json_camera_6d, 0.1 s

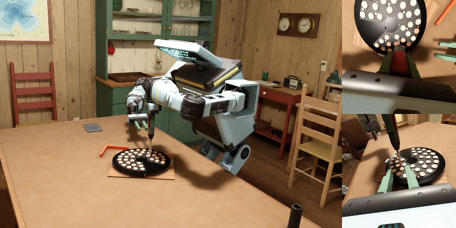R -159 82 1734, 36 52 -77, -92 6 -39, 30. L -100 54 1592, -6 96 29, -23 -29 93, 32. Base. Camera 719, 6 -96 -29
{"right": {"position": [-0.159, 0.082, 1.734], "rotation": [0.162, -0.850, -0.501, -0.918, 0.056, -0.392], "gripper": 0.030}, "left": {"position": [-0.100, 0.054, 1.592], "rotation": [-0.972, 0.009, -0.235, -0.227, -0.293, 0.929], "gripper": 0.032}, "base": [0.000, 0.000, 0.000]}

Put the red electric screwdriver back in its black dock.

{"right": {"position": [-0.159, 0.082, 1.734], "rotation": [0.162, -0.850, -0.501, -0.918, 0.056, -0.392], "gripper": 0.030}, "left": {"position": [-0.100, 0.051, 1.591], "rotation": [-0.972, 0.009, -0.235, -0.227, -0.293, 0.929], "gripper": 0.000}, "base": [0.000, 0.000, 0.000]}
